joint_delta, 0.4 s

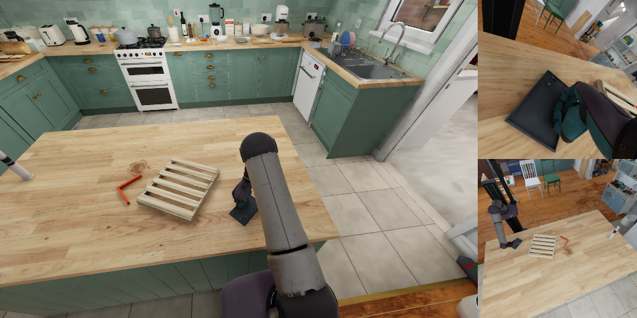R joints -8 67 -14 76 -141 -76 18, 501 57 -2, -2 2 -100, -73 68 3, 0, tips 17 39 105, 19 52 107, 7 43 71, -10 40 63, -21 39 57. Torso joints 680. Base. Camera 24 144 808, 70 -9 -71, -13 -99 0

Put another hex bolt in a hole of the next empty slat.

R498490498506499496502500t500503499i500498499m500501497r500501498l500500498
